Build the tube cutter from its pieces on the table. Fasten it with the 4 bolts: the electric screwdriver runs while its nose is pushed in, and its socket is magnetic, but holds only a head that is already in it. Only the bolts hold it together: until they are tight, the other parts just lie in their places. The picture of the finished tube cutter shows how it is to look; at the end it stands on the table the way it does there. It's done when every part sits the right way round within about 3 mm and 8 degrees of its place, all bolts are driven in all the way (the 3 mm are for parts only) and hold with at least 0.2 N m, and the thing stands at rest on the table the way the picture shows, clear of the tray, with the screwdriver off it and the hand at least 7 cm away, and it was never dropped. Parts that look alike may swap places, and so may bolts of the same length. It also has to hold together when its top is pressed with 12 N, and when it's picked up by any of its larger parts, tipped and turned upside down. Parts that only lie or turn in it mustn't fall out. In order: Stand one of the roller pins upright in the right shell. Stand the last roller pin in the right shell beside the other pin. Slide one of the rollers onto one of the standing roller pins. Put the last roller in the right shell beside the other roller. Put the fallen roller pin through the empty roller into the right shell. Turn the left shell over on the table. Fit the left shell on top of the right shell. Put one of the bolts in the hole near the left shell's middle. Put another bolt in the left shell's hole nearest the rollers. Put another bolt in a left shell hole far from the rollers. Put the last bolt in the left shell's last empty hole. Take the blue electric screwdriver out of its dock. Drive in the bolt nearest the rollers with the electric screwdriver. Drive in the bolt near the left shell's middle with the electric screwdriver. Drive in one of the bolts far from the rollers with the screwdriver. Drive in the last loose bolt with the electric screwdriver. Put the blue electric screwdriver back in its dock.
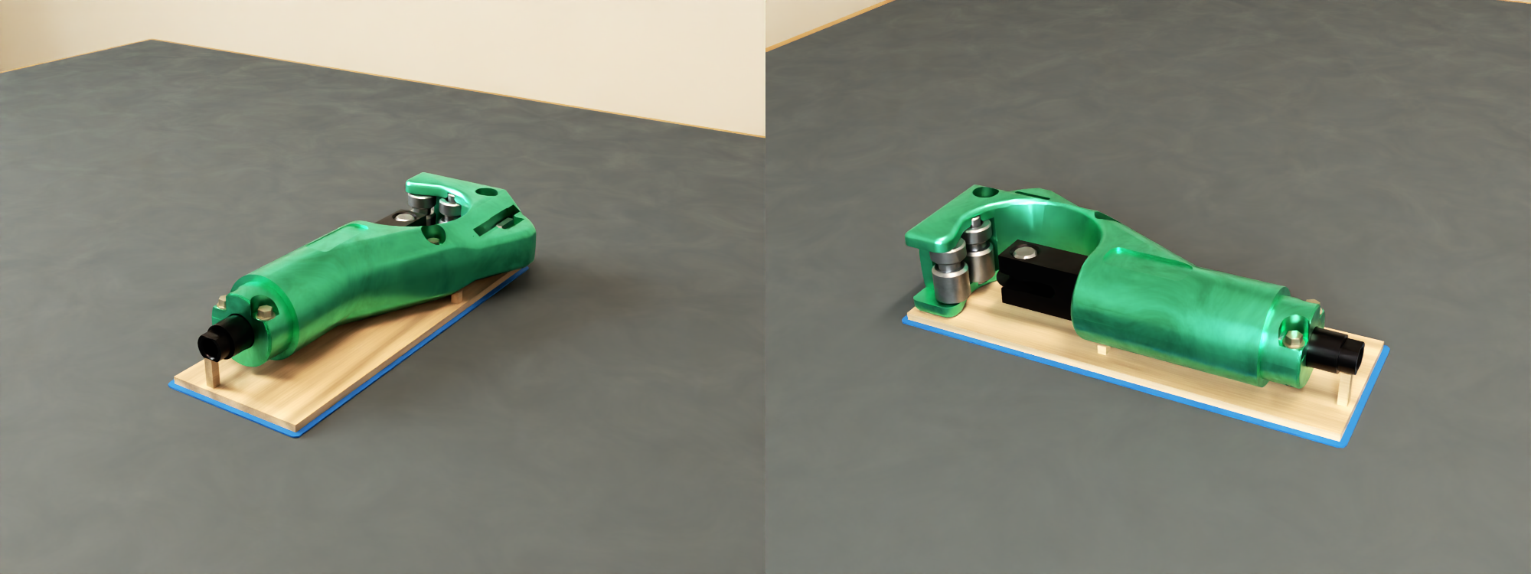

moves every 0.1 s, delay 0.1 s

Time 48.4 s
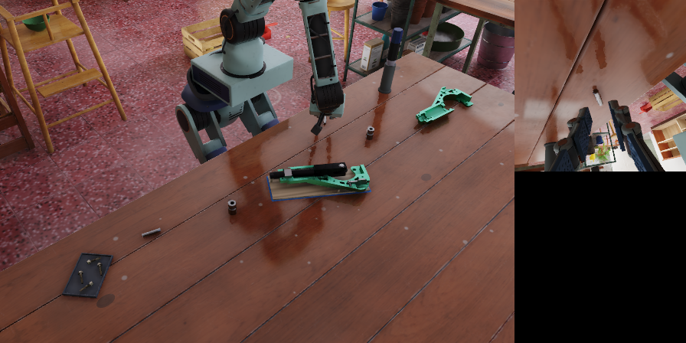C542 R555706544513571569402501518028e521577525

R500504502
R501507503
R501509505
R501511505500501501500
R501511505
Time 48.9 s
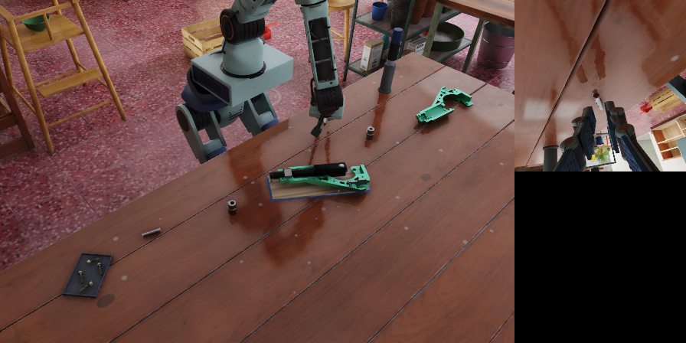C542 R555710546513571569402500518017e522579524

R501510504500501500500
R501508503
R500506502
hold
hold
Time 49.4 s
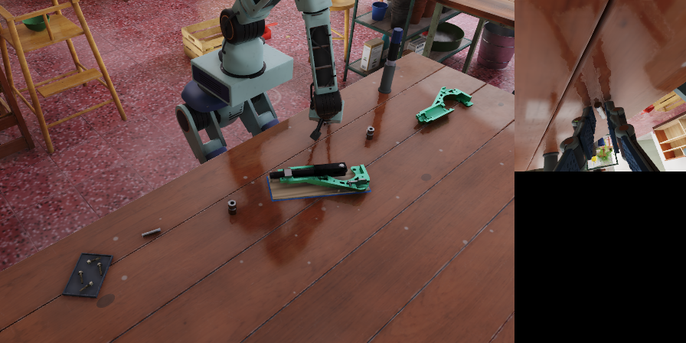C542 R555713548514571569402500519017e524582522

R500502501
R500501501500500500483
hold
hold
hold
R500501500
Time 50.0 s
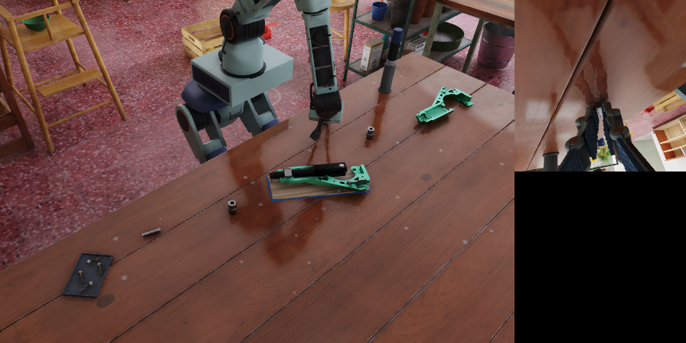C542 R555713548514571569402501519008e524582522

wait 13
R500498500
R500491500
R500484499497500501500
R501481496493501502500
R503480492489501504500
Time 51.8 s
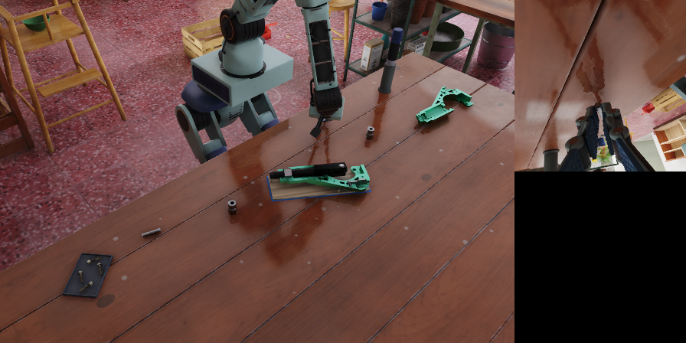C542 R555709547513573567402500519008e521575528

R504481489486501505500
R505483485484501505500
R505484482483502505500
R506485479482502506500
R507486478482502506500
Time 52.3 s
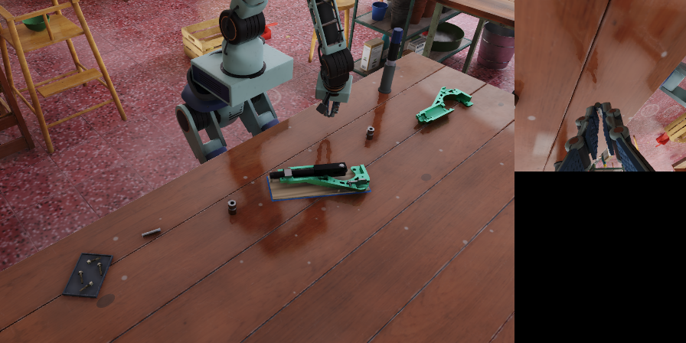C542 R558699539508590543403498523008e516564547

R508487476482501505500
R508488474483501505500
R508489473483502506500
R509490473482502506500
R509491473481502505500
